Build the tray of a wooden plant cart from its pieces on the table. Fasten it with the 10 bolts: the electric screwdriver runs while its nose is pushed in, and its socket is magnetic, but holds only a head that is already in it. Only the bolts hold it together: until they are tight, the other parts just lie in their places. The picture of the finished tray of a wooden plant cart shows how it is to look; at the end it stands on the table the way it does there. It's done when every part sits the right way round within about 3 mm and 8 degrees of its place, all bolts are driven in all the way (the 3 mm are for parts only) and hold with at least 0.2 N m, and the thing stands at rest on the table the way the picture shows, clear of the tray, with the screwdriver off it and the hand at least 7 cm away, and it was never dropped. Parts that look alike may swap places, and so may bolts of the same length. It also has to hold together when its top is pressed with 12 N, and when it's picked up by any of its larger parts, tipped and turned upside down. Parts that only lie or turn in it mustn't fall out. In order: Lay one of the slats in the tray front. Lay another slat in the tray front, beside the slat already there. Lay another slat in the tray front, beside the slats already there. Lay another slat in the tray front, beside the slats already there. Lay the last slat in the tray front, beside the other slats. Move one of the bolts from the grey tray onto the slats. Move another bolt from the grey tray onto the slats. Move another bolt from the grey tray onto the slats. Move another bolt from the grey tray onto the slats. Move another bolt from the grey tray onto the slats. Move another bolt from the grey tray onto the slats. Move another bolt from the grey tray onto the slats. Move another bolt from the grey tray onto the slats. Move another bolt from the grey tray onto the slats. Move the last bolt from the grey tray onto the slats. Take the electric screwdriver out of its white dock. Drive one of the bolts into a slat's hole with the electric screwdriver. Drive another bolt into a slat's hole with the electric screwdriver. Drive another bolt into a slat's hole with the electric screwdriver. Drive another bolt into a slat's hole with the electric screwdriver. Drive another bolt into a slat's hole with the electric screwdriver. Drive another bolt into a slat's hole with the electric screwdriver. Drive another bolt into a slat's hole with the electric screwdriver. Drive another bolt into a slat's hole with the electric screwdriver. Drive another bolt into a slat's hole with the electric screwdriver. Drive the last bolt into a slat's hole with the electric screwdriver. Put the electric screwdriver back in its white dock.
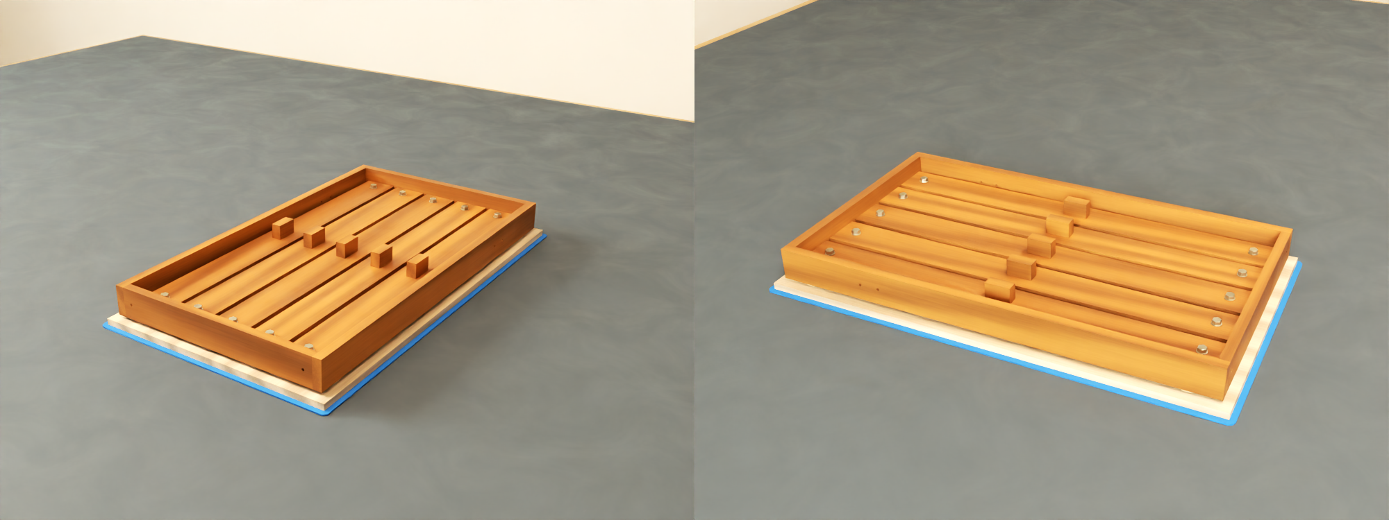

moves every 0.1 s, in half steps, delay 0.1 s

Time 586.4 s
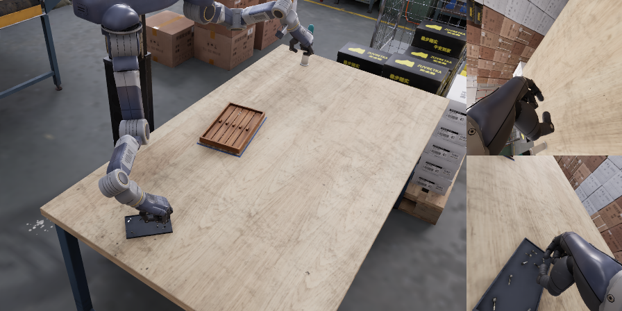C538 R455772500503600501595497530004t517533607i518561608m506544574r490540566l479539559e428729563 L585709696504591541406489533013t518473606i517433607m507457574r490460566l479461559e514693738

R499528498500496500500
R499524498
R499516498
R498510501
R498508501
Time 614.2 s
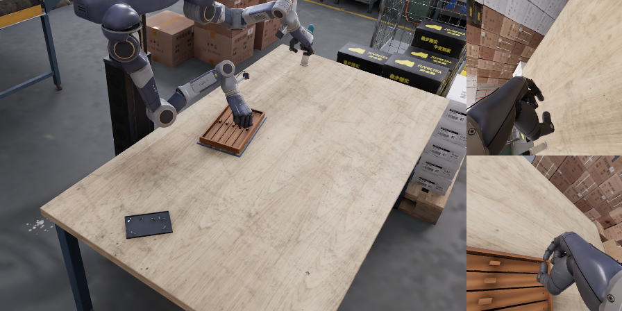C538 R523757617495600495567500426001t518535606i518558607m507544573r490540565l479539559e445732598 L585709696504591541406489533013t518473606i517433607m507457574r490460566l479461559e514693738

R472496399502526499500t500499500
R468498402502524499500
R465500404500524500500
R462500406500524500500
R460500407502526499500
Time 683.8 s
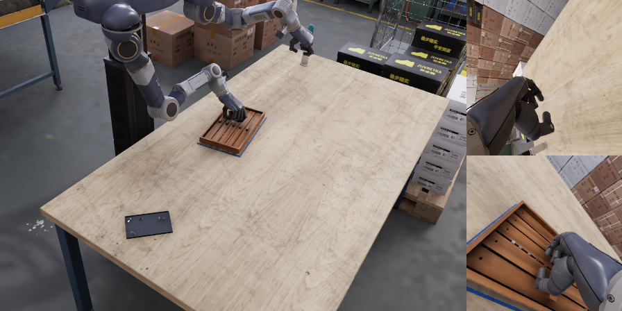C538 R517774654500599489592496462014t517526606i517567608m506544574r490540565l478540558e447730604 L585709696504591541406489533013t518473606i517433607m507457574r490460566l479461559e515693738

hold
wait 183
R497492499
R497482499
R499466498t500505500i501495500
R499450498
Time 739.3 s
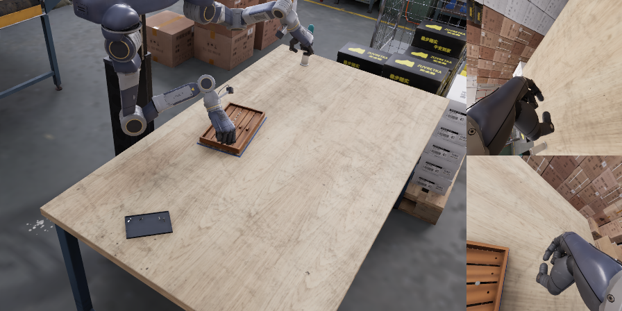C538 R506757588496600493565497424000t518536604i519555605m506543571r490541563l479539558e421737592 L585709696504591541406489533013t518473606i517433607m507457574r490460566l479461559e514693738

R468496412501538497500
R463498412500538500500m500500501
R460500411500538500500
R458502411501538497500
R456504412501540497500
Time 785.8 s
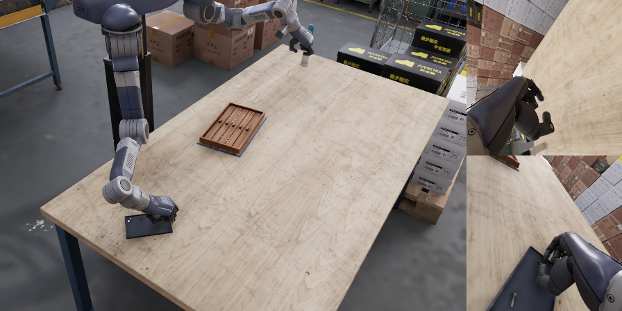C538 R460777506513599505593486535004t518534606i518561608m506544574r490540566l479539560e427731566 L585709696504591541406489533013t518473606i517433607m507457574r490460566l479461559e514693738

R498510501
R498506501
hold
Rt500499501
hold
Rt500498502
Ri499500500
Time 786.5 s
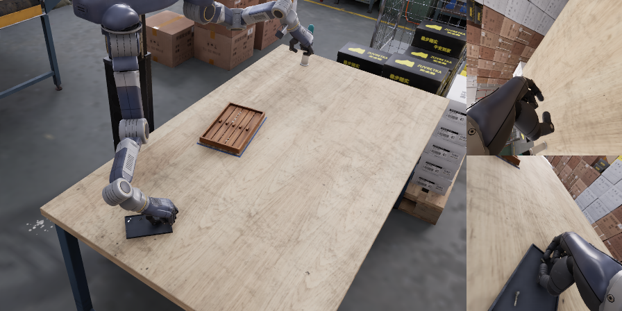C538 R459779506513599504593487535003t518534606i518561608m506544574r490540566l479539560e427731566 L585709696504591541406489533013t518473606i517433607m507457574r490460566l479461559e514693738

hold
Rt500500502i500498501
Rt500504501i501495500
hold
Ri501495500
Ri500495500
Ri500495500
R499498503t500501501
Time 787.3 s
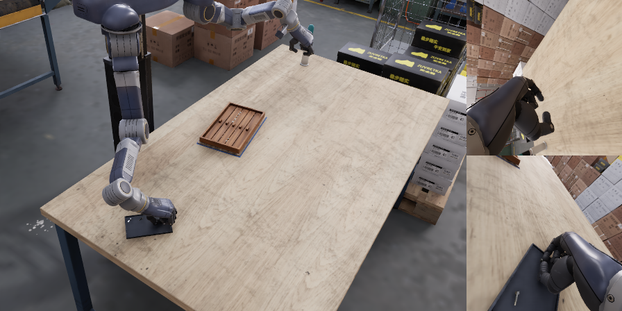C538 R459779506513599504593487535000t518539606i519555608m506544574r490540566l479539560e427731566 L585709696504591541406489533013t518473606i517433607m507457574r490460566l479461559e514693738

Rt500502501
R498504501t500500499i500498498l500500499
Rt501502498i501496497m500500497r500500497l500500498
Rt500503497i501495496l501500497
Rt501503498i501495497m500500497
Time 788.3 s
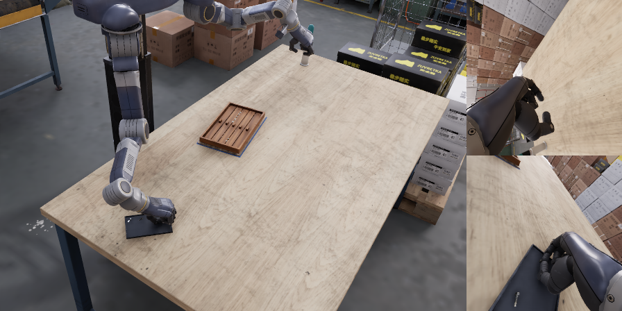C538 R459779506513599505593487535000t518539605i519552608m506544569r491540561l479540555e427731566 L585709696504591541406489533013t518473606i517433607m507457574r490460566l479461559e514693738

R498488501t501503499i501496498l500501499
R500486500t501504498r499501499l500501499
R500488500t500505498i501495497m500501498r500501498l500501499
R498490501l500501498
Rm500501498r500501498
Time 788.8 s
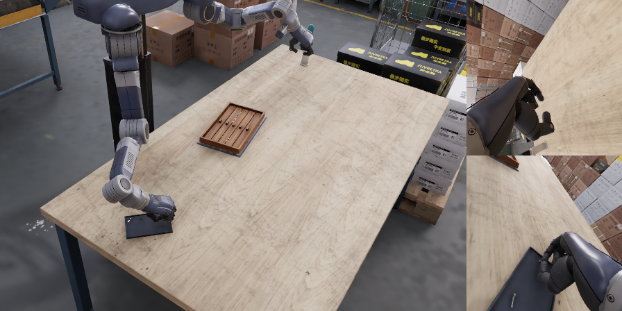C538 R460776506513599505593487535000t518539606i519551608m506544565r490541558l478541553e427731566 L585709696504591541406489533013t518473606i517433607m507457574r490460566l479461559e514693738

R497496499
R497498499m500500499r500501499l500500499
hold
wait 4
Rt501505497
hold
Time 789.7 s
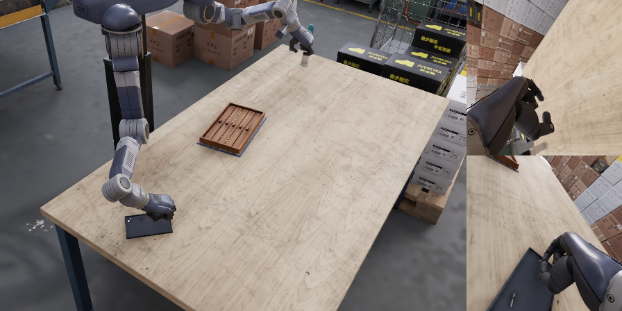C538 R459775506513599505593486535000t518539606i519551608m506545563r490543556l478542551e427731566 L585709696504591541406489533013t518473606i517433607m507457574r490460566l479461559e514693738

hold
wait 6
R498498501
R498488501t500504498i501496498
R500476500
R503468501
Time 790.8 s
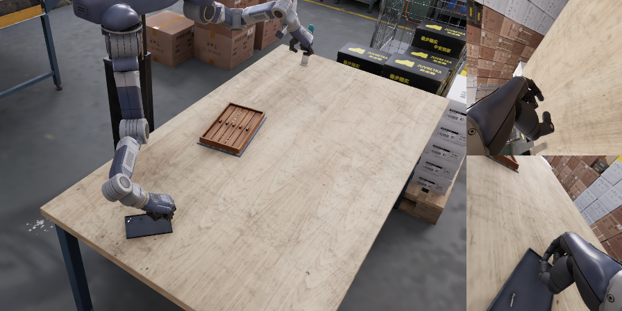C538 R459774506513599505593486535000t518539606i519551608m506545563r490543556l478542551e427731566 L585709696504591541406489533013t518473606i517433607m507457574r490460566l479461559e514693738

R508468505t500503498i500497498m500500501r500500501l501500501
R517476508502504499500
R526484512503506501500m500499502l501499501
R540488518501506502500t501503499r500500501l500499501
R551490525501508502500
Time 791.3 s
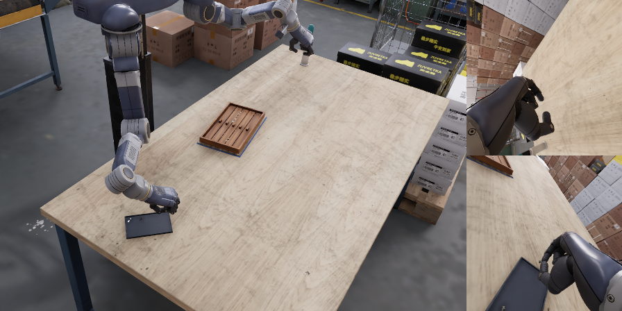C538 R463767508513599505594486533000t517539606i519551608m506545564r490543557l479542552e429731567 L585709696504591541406489533013t518473606i517433607m507457574r490460566l479461559e514693738

R561492533503510501500m500500501
R569490542504512502500
R575488552504514502500
R578488560504516502500l501500501
R575488566503516501500r500499501
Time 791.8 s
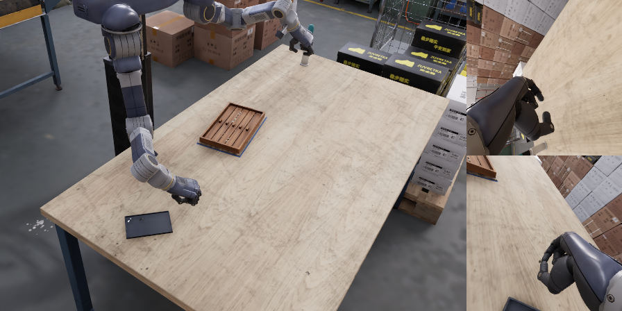C538 R481765518511599506597488523000t518539606i519551608m506544565r490542558l478541553e430734575 L585709696504591541406489533013t518473606i517433607m507457574r490460566l479461559e514693738

R569488572503516501500
R564492575504516502500
R559496579504514502500
R555496583503514501500
R550494587504516500500
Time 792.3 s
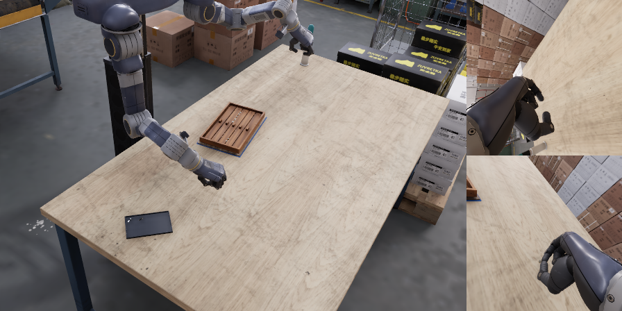C538 R501762538509599508599490508000t518539606i519551608m506544565r490542559l479541553e427736587 L585709696504591541406489533013t518473606i517433607m507457574r490460566l479461559e514693738

R544496588506516501500
R540498589504516502500m500500501
R536500591503516501500
R531502594504514500500
R525504595506514501500
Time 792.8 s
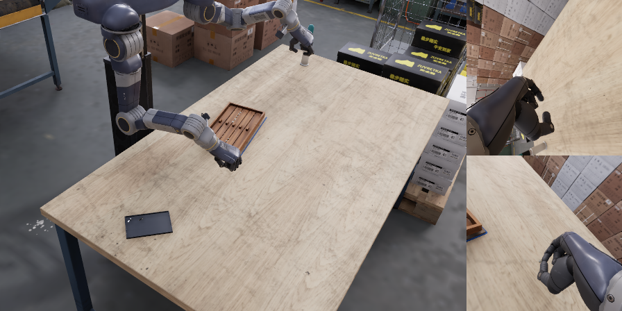C538 R513762562509599510599492493000t518539606i519551608m506544566r490542559l479541553e419737593 L585709696504591541406489533013t518473606i517433607m507457574r490460566l479461559e514693738

R522504598506516501500
R515504599504516500500
R508506599504516500500t500503498
R501508599506516501500
R495508598506516501500
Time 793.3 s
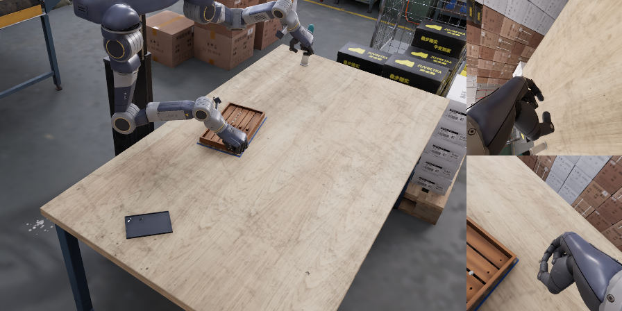C538 R519763590509599513597494479000t518539606i519551608m506544566r490542559l479541553e414737594 L585709696504591541406489533013t518473606i517433607m507457574r490460566l479461559e514693738

R488510593504514500500
R484510586504514500500
R479510575506512501500
R479508563504510500500
R482510550503508501500
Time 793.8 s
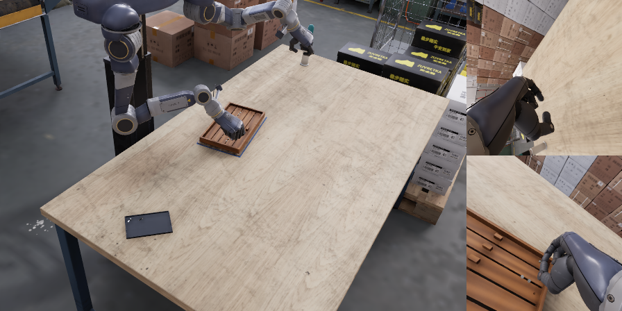C538 R516766614511598515594495466000t518539606i519551608m506544566r490542559l479541553e413737592 L585709696504591541406489533013t518473606i517433607m507457574r490460566l479461559e514693738

R485510536503506501500
R489516524
R491524513501502502500
R494524506
R497522502
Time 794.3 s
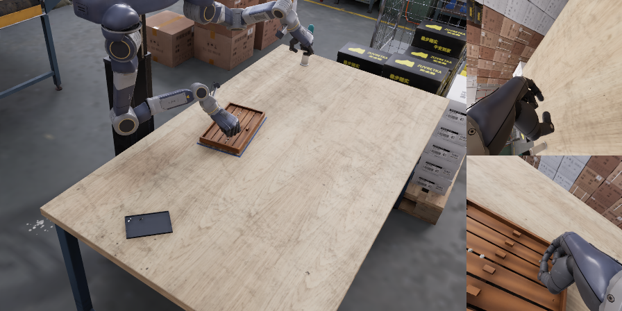C538 R513770623511598517592496461000t518539606i519551608m506544566r490542559l479541553e413737592 L585709696504591541406489533013t518473606i517433607m507457574r490460566l479461559e514693738

R497518499
R499512498
R499506498
hold
hold
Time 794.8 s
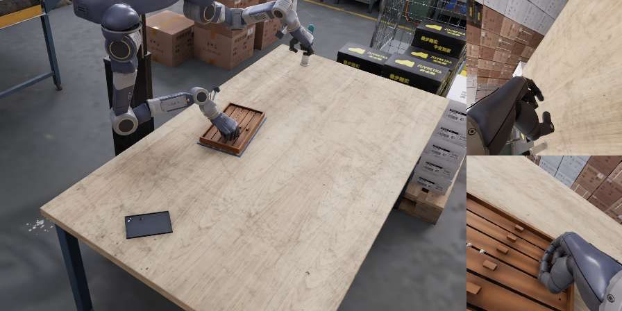C538 R513775624511598517592497461000t518539606i519551608m506544566r490542559l479541553e412737592 L585709696504591541406489533013t518473606i517433607m507457574r490460566l479461559e514693738

hold
hold
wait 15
Ri500498499
hold
hold
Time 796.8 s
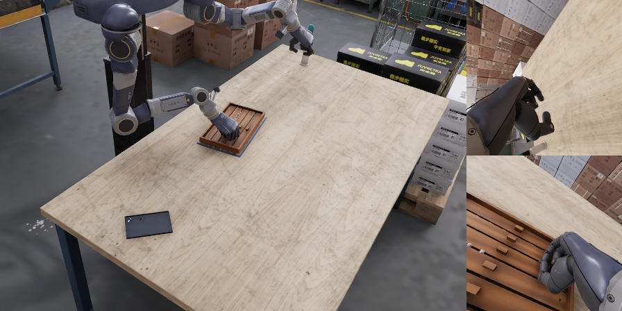C538 R513775624511598517592497461000t518539606i519551608m506544566r490542559l479541553e412737592 L585709696504591541406489533013t518473606i517433607m507457574r490460566l479461559e514693738

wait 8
Rt500501499i500499499
Rt500499500i500501500
Rt500498500i500502500
Rt500497500i499503500
Rt500492500i499510500m500500502r500500502l500499502
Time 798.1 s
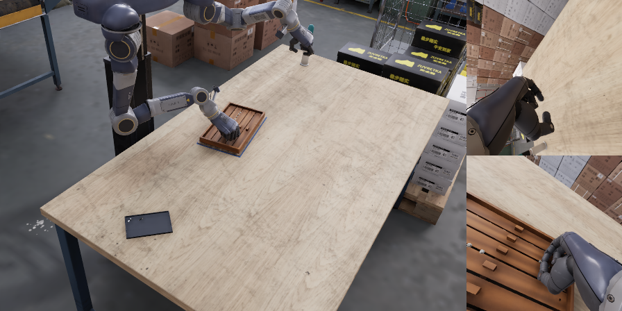C538 R513775624511598517592497461000t518538606i519552608m506544566r490541559l479541553e412737592 L585709696504591541406489533013t518473606i517433607m507457574r490460566l478461559e514693738

Rt499489500i498514500m500499505r500499504l500499504
Rt500491501m500500506r500499505l500499504
Ri499507500m500500505r500499504l500499504
Rm500500503r500500503
Rt500499500
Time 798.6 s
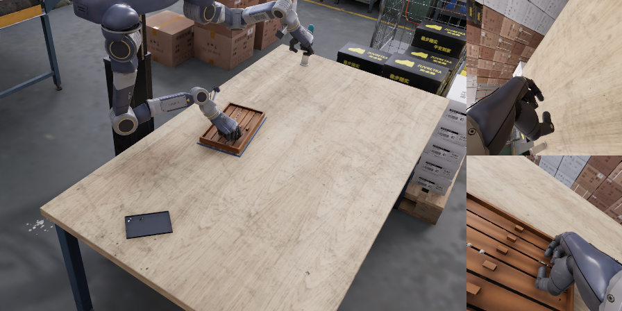C538 R513775624511598517592497461013t517527606i517567608m506544572r490540564l479539558e412737592 L585709696504591541406489533013t518473606i517433607m507457574r490460566l479461559e514693738

Rm500500501
Rr500500501
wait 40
Rt500505500i501495500
R499500498
R501502497i501495500
R502500496
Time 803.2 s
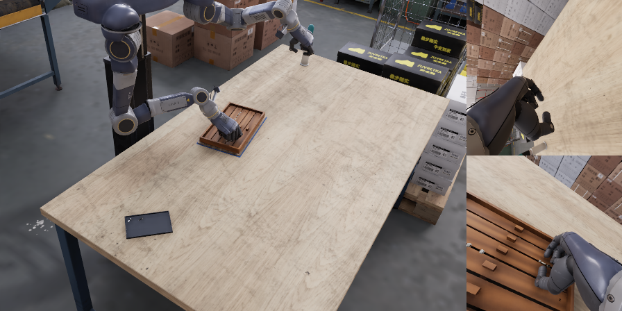C538 R513775624511598517592497461008t517530606i518564608m506544574r490540566l479539559e412737592 L585709696504591541406489533013t518473606i517433607m507457574r490460566l479461559e514693738

R502500496t500501500
R501500497t500497500i500499500
R501500497t500501499i500495498m500500499r500500499l500500499
Rt501506497i501492496m500500497r500500497l500500497
R501500497l501500497
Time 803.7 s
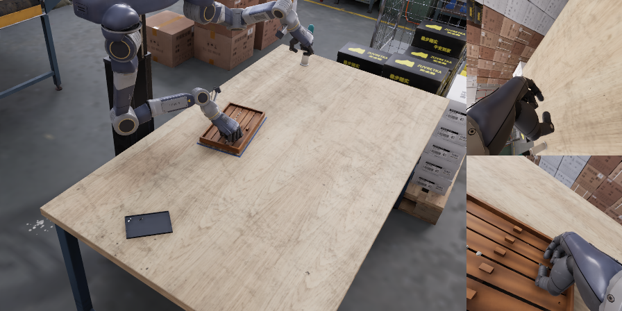C538 R514775623511598517592497461005t518531606i518560607m506543573r490540566l479539559e413737592 L585709696504591541406489533013t518473606i517433607m507457574r490460566l479461559e514693738

Rt500500501i499504502m500500502r500500501l500500501
R503498498
R503500498l500500503
Rt500499501
hold
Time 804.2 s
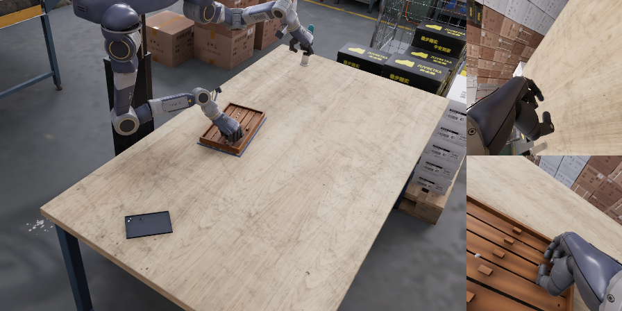C538 R515775623511598517592497461005t518532606i518562608m507543575r490540566l478539559e413737592 L585709696504591541406489533013t518473606i517433607m507457574r490460566l478461559e514693738

R496500500t500499500
R492500503
R489500505t500499500i500501499
R486498504
R488496503499500498500t500499501
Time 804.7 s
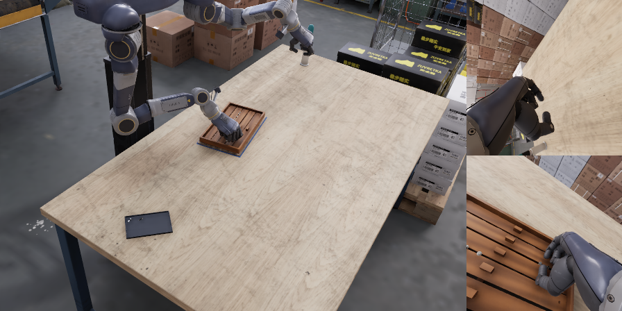C538 R514775623511598517592497461006t518532606i518562608m507543575r490540566l479539560e413737592 L585710696504591541406489533013t518473606i517433607m507457574r490460566l478461559e515693738

hold
hold
R497500499
hold
hold
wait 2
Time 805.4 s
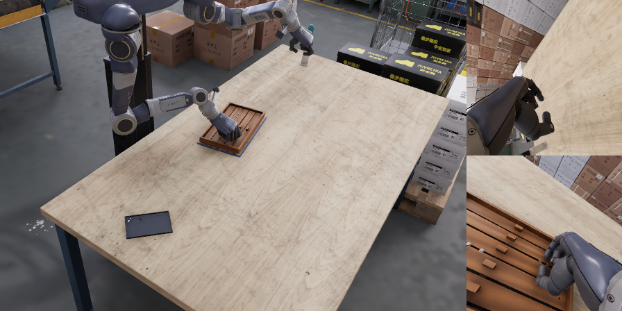C538 R513775623511598516592496461007t518531607i518563607m507543575r490540566l479539560e411737592 L585709696504591541406489533013t518473606i517433607m507457574r490460566l479461559e514693738

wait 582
Lt501497501i500497503
Lt507484501i501485511m500501497
Lt513466496i503471514m499502495r500501497l500501499
Lt513458490i508467510m499503491r500502495l500501497
Lt509467489i507474503m499502493r500502494l500501496
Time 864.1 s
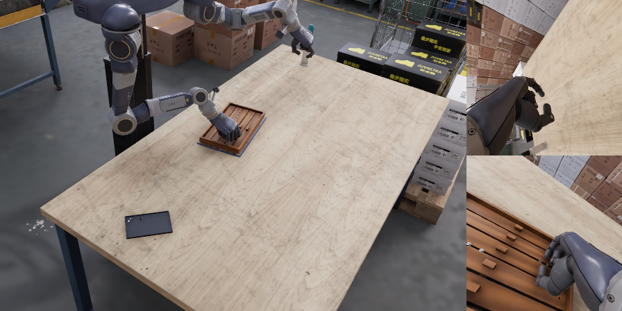C538 R513775623511598516592496461007t518531607i518563607m507543575r490540566l479539560e411737592 L585709696504591541406489533002t526451607i519412621m506458571r490460564l478461559e514693738

Li507485499m500501495
Lt502491496i505493499m500500498r500501497
Lt500495497
Lt500496497
hold
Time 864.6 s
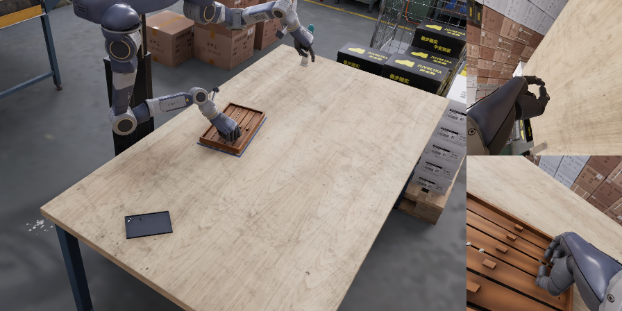C538 R513775623511598516592496461007t518531607i518563607m507543575r490540566l479539560e411737592 L585709696504591541406489533000t533424596i528390621m506459564r491462559l478462555e514693738

Lt500499499
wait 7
L496498493500504500500
L494496487497510499500
L492494477496516500500
L490494469494524502500
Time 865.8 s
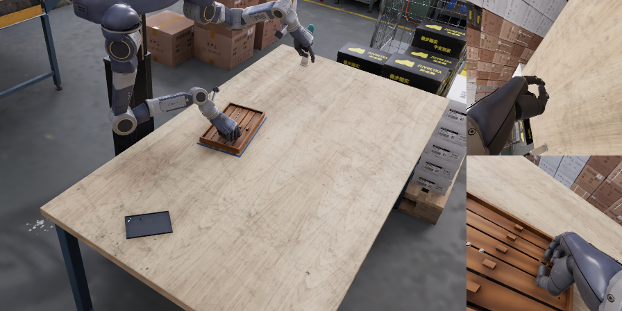C538 R513775623511598516592496461007t518531607i518563607m507543575r490540566l479539560e411737592 L585709695506591541407490536000t533422594i529390621m506459564r491462558l478462555e514693738

L486494464494528502500e496500500
L485492462494530502500
L483494461494532502500
L480496461492532503500
L478498462492532503500
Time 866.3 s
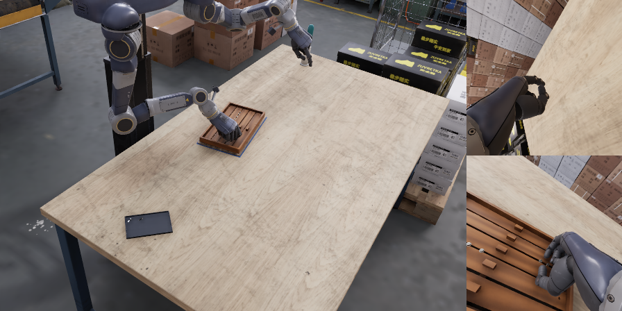C538 R513775623511598516592496461007t518531607i518563607m507543575r490540566l479539560e411736592 L582708685514593533420491560000t533422594i529390621m506459564r491462558l478462555e514694737

L475500461492532503500
L475502464493532504500
L474504467494532506500
L471506466494532506500e497506499
L470508467493532504500
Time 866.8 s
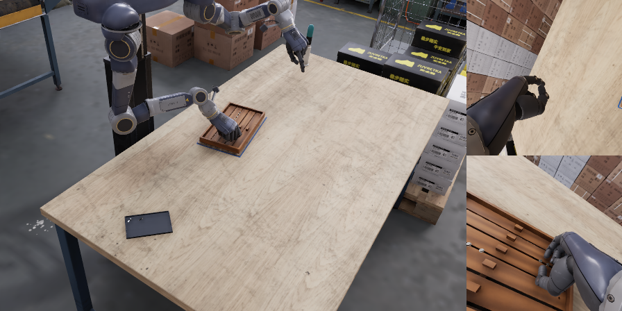C538 R512775623511598516592496461007t518531607i518563607m507543575r490540566l479539560e411736592 L576709674519596522443492582000t533422594i529390621m506459564r491462558l478462555e513697736

R498498501 L468512468493532504500
L466516469494532506500
L465518470497532507500
L461522472497532507500
L461526475497532507500
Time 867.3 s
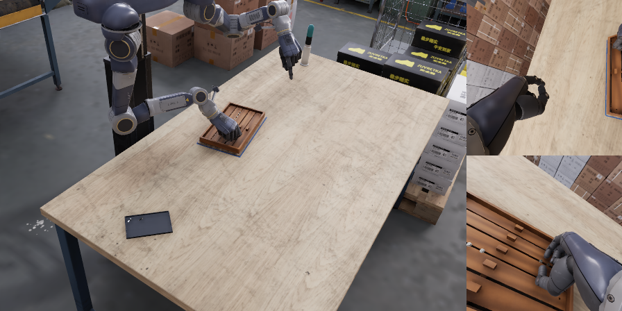C538 R513775624511598516592496461007t518531607i518563607m507543575r490540566l479539560e411736592 L568713665519598511470495595000t533422594i529390621m506459564r490462558l478462555e511700735

L461530475495530508500
L462534477495530508500e490516495
L461538480498532508500
L460542482500532507500
L459548483499532506500
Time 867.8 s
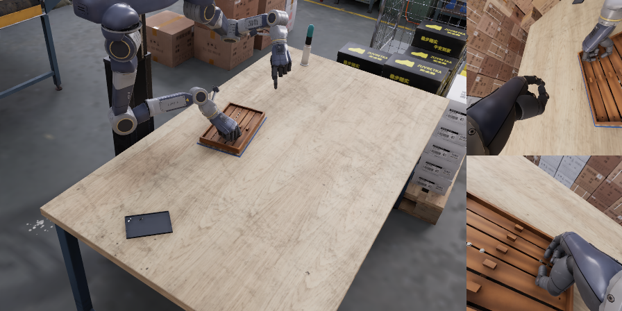C538 R513775624511598516592496461007t518531607i518563607m507543575r490540566l479539560e411736592 L558722659514599504500496600000t533422594i529390621m506459564r490462558l478462555e509705733

L457552485498532508500
L455556486498532508500
L456562487500532507500
L457568492502532506500e483516492
L456572495502530506500
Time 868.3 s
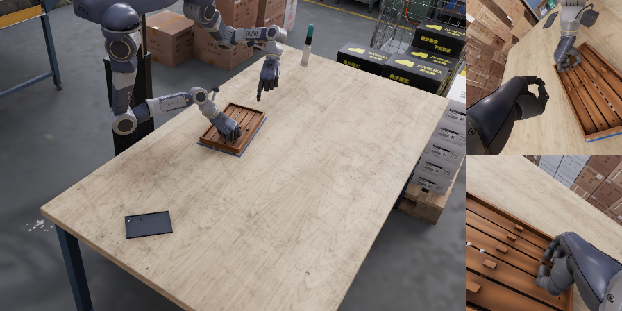C538 R513775624511598516592496461007t518531607i518563607m507543575r490540566l479539560e411736592 L547738654508600499531498595000t533422594i529390621m506459564r490462558l478462555e504712729

L457572496502528506500
L460570497502528506500
L466568498502526506500
L474554500502518506500
L481538500502512503500
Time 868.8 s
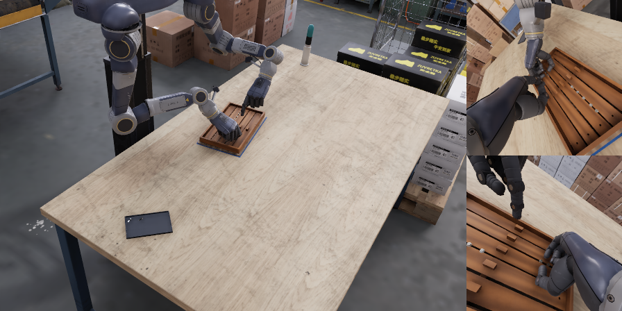C538 R513775624511598516592496461007t518531607i518563607m507543575r490540566l479539560e411736592 L536758653502600499556500583000t533422594i529390621m506459564r490462558l478462555e500717726

L486522500501508502500
L493508500
hold
hold
hold
hold
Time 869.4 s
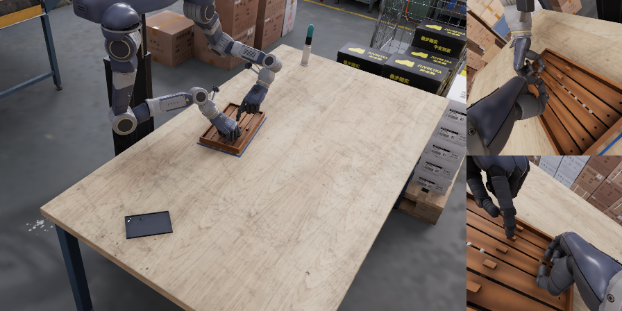C538 R513775624511598516592496461007t518531607i518563607m507543575r490540566l479539560e411736592 L533764653499600500561500579000t533422594i529390621m506459564r490462558l478462555e499718725

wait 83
L497500499
L497510499
L500520500e501500502
L500522500
L500520500
L497516499
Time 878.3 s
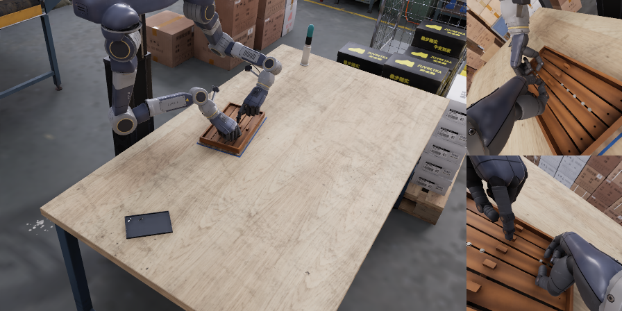C538 R513775624511598516592496461007t518531607i518563607m507543575r490540566l479539560e411736592 L534767654499600500561500579000t533422594i529390621m506459564r490462558l478462555e499718725

L497512499
L497508499
L499506498
hold
L497500499
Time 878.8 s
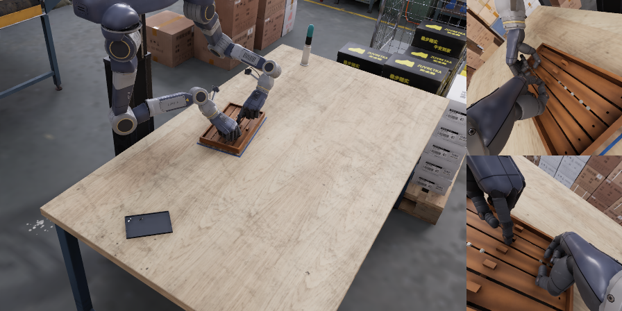C538 R513775624511598516592496461007t518531607i518563607m507543575r490540566l479539560e411736592 L534771653499600500561500579000t533422594i529390621m506459564r490462558l478462555e498719725

hold
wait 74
L499498498
hold
L500500500
L500500500
